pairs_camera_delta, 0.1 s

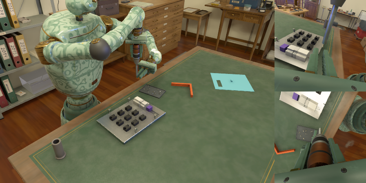R -4 -202 1164, 1 82 57, -100 -5 9, 38. L 13 -92 1261, -52 63 -58, -85 -30 44, 11. Base. Camera 775, -1 -82 -57

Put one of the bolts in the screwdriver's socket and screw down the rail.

R: position x=-1 y=-8 z=-6 rotation rx=+0.0 ry=-1.7 rz=-1.1 grip=-10 | L: position x=+12 y=+5 z=+4 rotation rx=+1.7 ry=+2.3 rz=-0.7 grip=+3
